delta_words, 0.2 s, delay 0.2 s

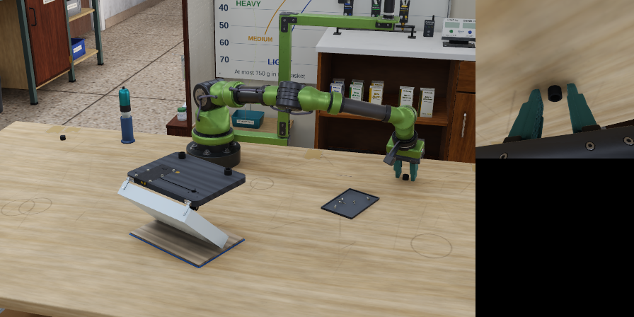R 485 821 1758, 19 93 33, -87 0 50, 34. Camera 840, 0 40 92, 100 1 0

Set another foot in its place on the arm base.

R right 0 close 34
